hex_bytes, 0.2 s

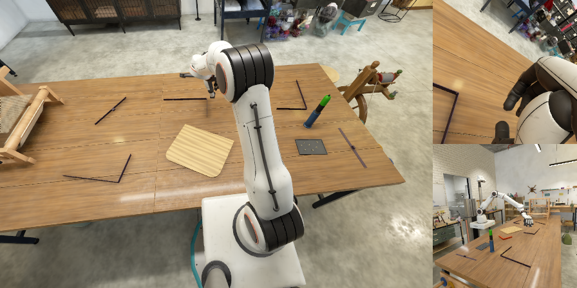R -4 676 776, 17 98 -1, 26 -4 96, 9, tips 24 44 155, 25 89 157, 9 62 105, -14 57 93, -30 56 84. Base. Camera 789, 0 85 53, 100 0 0

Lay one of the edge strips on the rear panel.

5B27BF78D83182A8CFEEF800800800800800800800800800800800800800800800800800800
